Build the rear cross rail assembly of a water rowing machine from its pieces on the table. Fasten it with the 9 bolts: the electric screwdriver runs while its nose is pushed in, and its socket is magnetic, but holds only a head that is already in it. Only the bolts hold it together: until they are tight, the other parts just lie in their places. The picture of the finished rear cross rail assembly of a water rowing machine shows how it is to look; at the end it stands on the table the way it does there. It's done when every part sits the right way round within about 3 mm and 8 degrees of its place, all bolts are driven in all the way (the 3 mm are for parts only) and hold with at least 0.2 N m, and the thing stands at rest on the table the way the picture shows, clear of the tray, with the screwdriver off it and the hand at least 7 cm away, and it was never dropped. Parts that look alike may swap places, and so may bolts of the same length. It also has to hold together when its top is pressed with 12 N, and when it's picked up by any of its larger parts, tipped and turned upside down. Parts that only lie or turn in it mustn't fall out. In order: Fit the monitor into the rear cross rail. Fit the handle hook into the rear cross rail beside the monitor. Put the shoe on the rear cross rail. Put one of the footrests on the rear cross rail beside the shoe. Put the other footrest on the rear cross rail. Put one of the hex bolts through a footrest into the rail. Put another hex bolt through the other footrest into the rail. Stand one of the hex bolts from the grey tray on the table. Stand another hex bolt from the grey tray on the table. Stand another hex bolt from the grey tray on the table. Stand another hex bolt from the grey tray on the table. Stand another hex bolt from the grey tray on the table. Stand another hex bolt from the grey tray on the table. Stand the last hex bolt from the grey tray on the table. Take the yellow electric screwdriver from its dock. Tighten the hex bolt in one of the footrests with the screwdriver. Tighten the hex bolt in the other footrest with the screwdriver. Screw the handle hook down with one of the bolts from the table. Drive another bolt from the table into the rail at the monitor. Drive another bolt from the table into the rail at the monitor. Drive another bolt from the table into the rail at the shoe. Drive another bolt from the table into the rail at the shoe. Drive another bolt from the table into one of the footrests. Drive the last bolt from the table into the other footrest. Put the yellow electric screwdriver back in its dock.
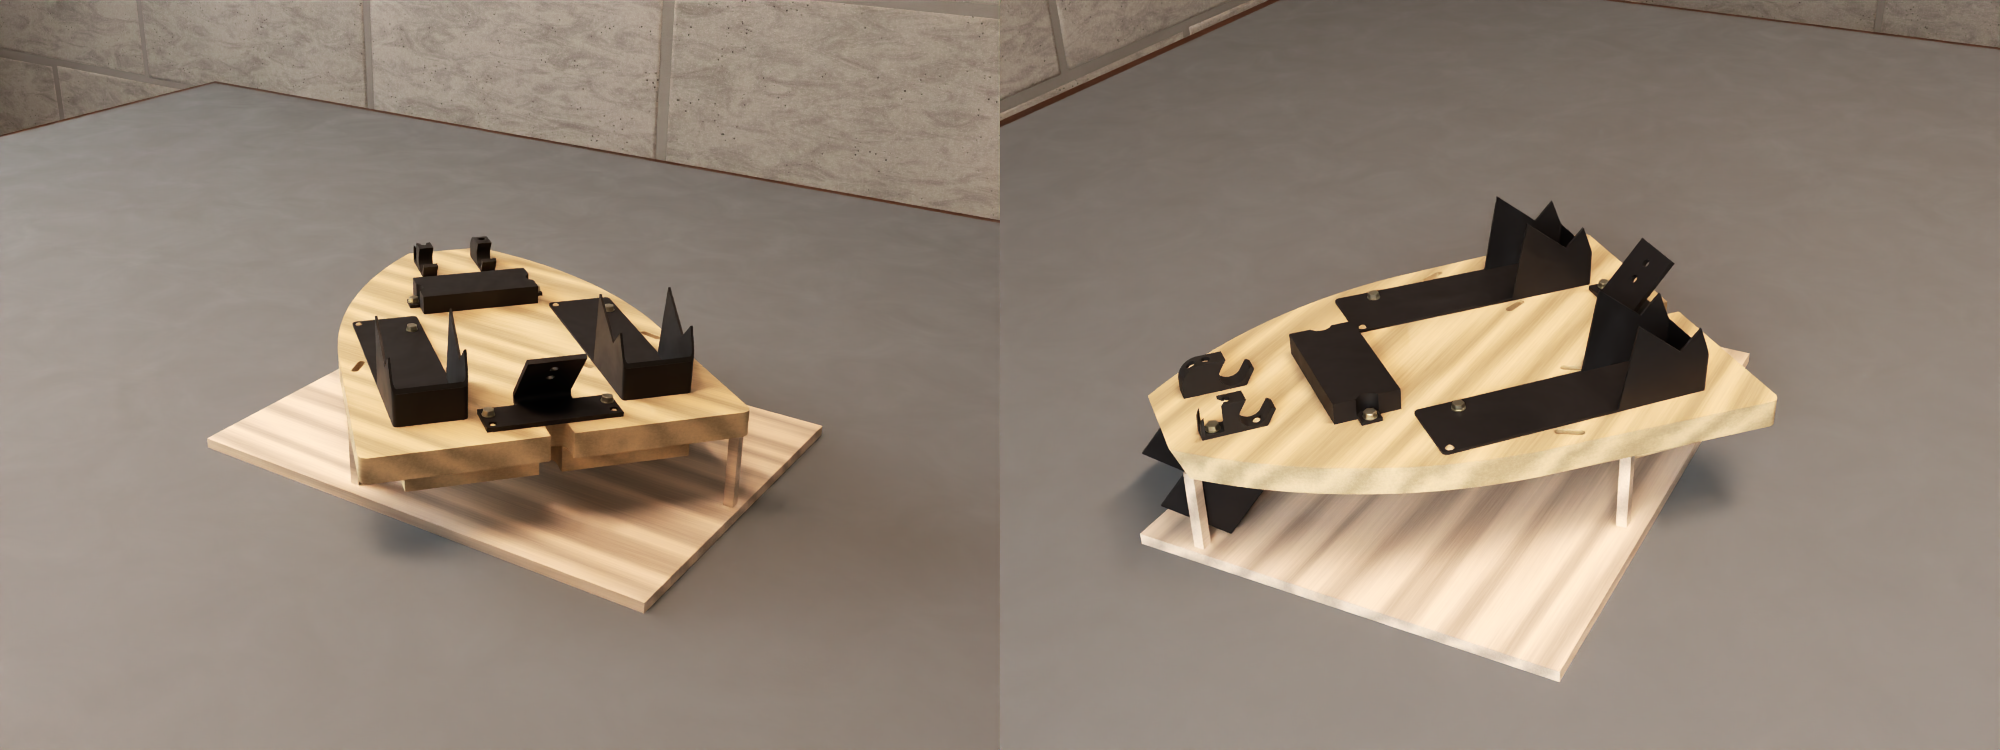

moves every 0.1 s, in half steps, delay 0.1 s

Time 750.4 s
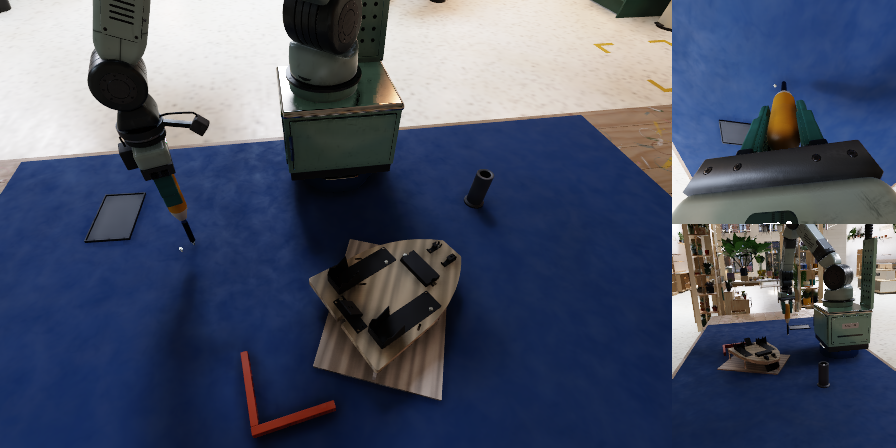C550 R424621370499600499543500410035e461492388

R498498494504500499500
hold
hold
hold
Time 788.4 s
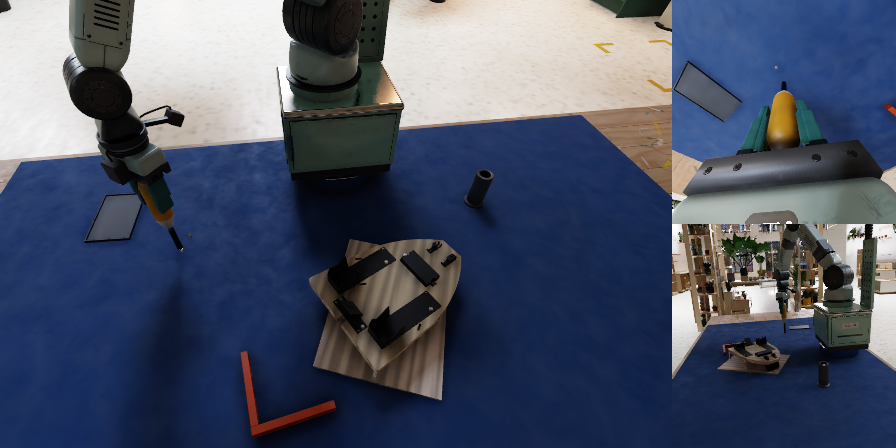C550 R419622364499600500587501451035e456494389

R500500500
R500500500
hold
R500500500
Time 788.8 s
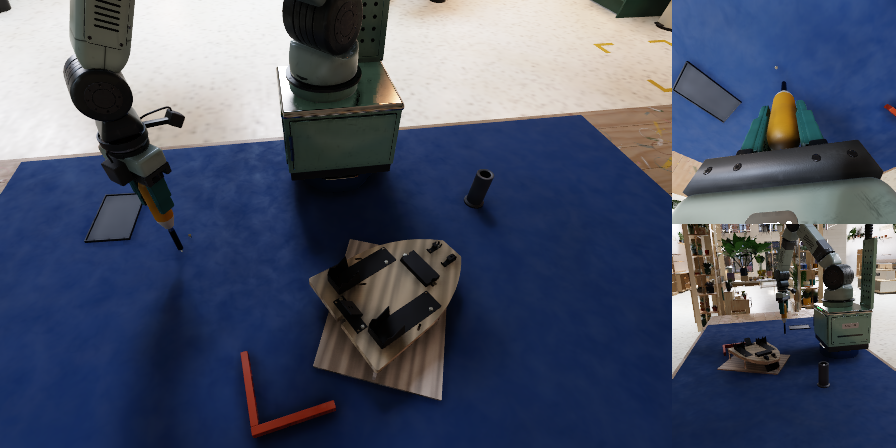C550 R419622365499600500587501451035e456494389

R500502500
hold
R500500500
hold
R500500500
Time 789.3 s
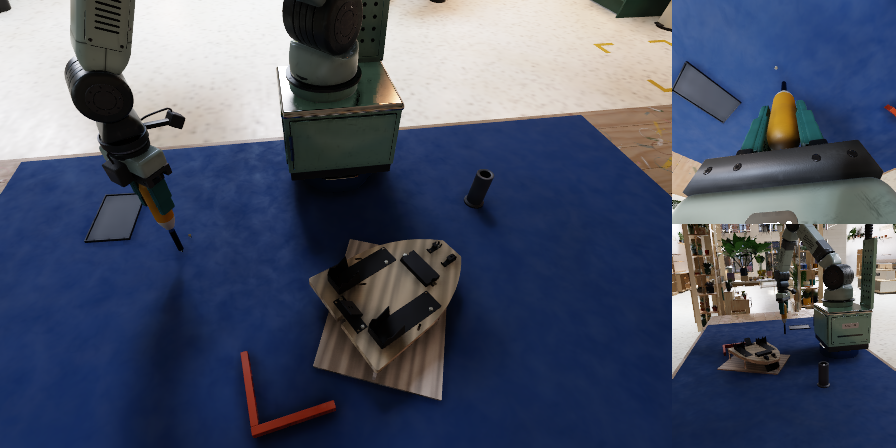C550 R419623365499600500587501451035e455495389

hold
hold
hold
hold
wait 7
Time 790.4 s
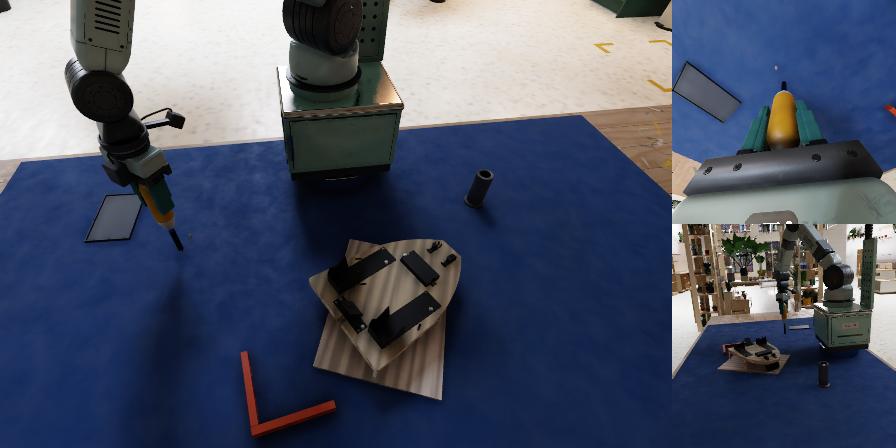C550 R419623365499600500587501451035e455495389

hold
hold
hold
hold
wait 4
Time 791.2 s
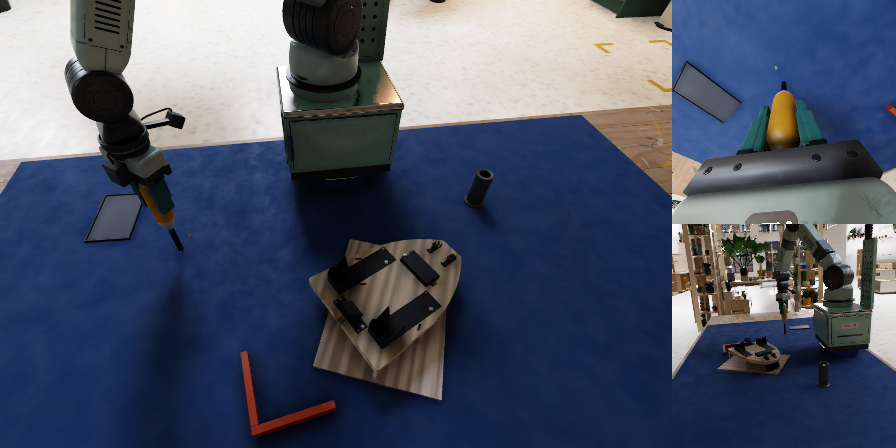C550 R419623365499600500587501451035e455495389

hold
hold
R500490497
R503474495
